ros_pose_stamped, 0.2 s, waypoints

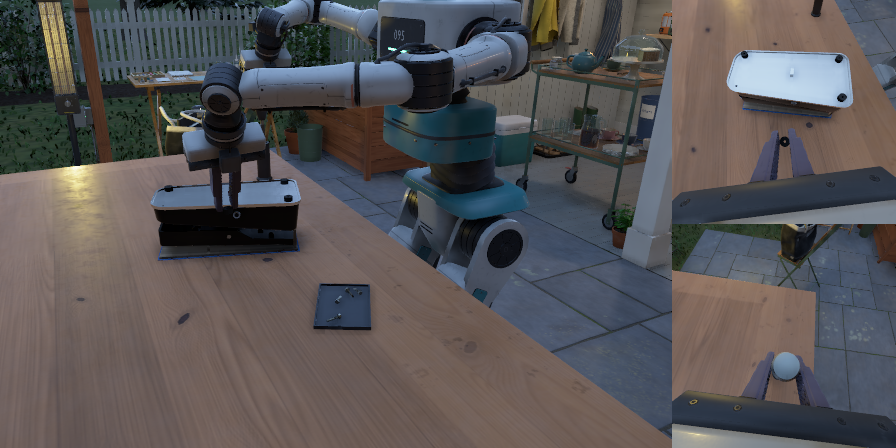R 360 -432 983, 3 -50 -87, -100 -6 0, 37. L 582 162 918, -5 -49 -87, -100 -1 6, 17. Base. Camera 754 1157 1282, -34 -86 -38, -93 37 0
right_pose: {position: {x: 0.3605, y: -0.4322, z: 0.9831}, orientation: {x: 0.702, y: -0.663, z: 0.189, w: 0.178}}
right_gripper: {position: 0.0368}
left_pose: {position: {x: 0.5822, y: 0.1625, z: 0.9179}, orientation: {x: 0.694, y: -0.675, z: 0.158, w: 0.197}}
left_gripper: {position: 0.0172}
base: {forward: 0.0000, left: 0.0000, turn_left: 0.000}

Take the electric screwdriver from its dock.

right_pose: {position: {x: 0.3593, y: -0.4335, z: 1.0190}, orientation: {x: 0.701, y: -0.663, z: 0.189, w: 0.180}}
right_gripper: {position: 0.0000}
left_pose: {position: {x: 0.6141, y: 0.1170, z: 0.9235}, orientation: {x: 0.738, y: -0.628, z: 0.172, w: 0.178}}
left_gripper: {position: 0.0000}
base: {forward: 0.0000, left: -0.0001, turn_left: 0.000}
